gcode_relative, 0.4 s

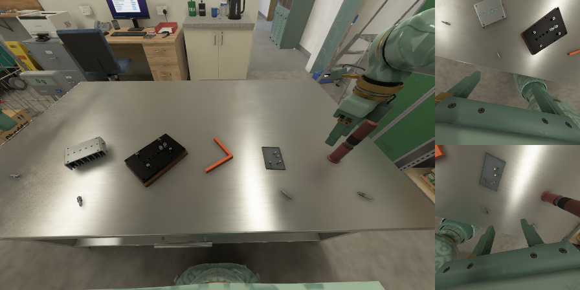R 450 -336 226, -7 -4 -100, 52 -86 0, 56. L 376 409 352, 0 0 -100, 0 -100 0, 110. Base. Head -1 50. Camera 185 -2 511, 64 -1 -77, -2 -100 0

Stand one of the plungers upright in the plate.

T1 G91 G1 X-28.5 Y-60.2 Z-57.0 A-8.1 B12.7 C9.4 S56.3
